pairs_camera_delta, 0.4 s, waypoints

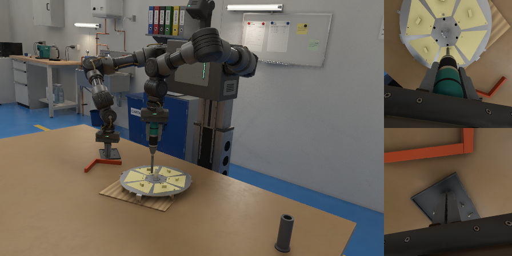R -428 136 1573, -8 96 27, -100 -6 -8, 2. L -160 40 1290, -8 96 26, -99 -5 -13, 36. Base. Camera 1353, 7 -96 -26

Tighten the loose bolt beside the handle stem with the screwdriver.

R: position x=+0 y=+1 z=+0 rotation rx=+0.3 ry=+0.0 rz=-0.1 grip=-2 | L: position x=-1 y=+6 z=+2 rotation rx=+0.4 ry=+0.1 rz=+0.0 grip=-36 | base forward=+0 left=+0 turn_left=+0.0
